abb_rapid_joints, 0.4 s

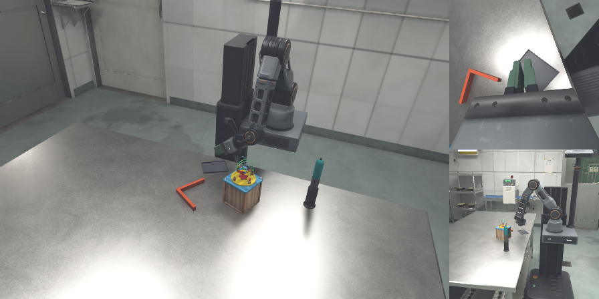R joints 96 33 129 -79 55 -12, -128 -325 105, -81 5 -59, 17 98 -14, 6. Torso joints 480. Base. Camera 270 -1441 872, -27 80 -54, 94 35 5
MoveAbsJ [96.1,33.1,129.4,-79.4,55.4,-11.8], vmax, fine, tool0;
g_MoveTo 6.0;
Set_torso [480.0];
Set_base [0.0,0.0,0.0];

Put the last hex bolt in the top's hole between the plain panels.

MoveAbsJ [95.5,24.2,129.5,-75.7,57.8,-3.0], vmax, fine, tool0;
g_MoveTo 0.0;
